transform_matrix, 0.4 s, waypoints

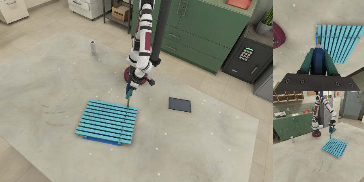R 272 113 149, 9 -24 -97, 94 34 0, 34. Camera 809 435 902, -59 -30 -75, -54 84 9
matrix: -0.325 0.942 0.087 0.272 0.910 0.336 -0.241 0.113 -0.256 0.001 -0.967 0.149; gripper: 0.034

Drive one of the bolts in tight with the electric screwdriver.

matrix: -0.325 0.942 0.087 0.272 0.911 0.337 -0.238 0.113 -0.253 0.002 -0.967 0.147; gripper: 0.000
